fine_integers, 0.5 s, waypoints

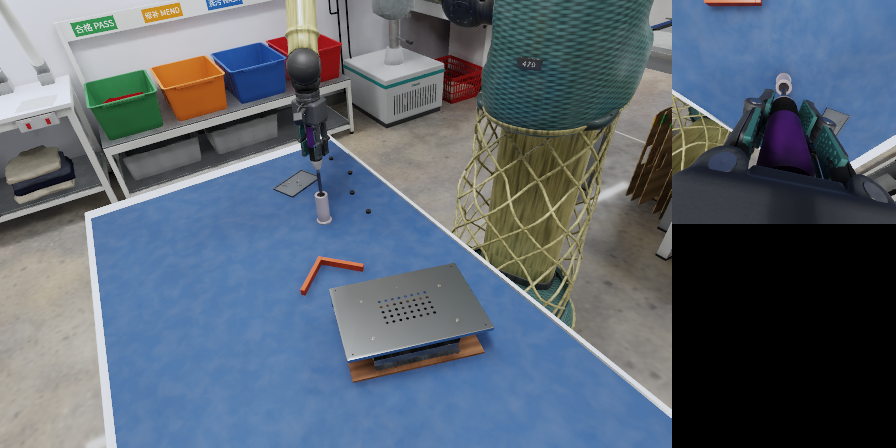R 538 -440 253, 0 -1 -100, 3 -100 1, 34. Base. Camera 1325 321 831, -58 -53 -61, -62 78 -9
53791,-44000,25267,31346,517,-48,3443,0,0,0

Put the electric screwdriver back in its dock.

53825,-44048,20082,31403,516,71,2466,-3,0,-2
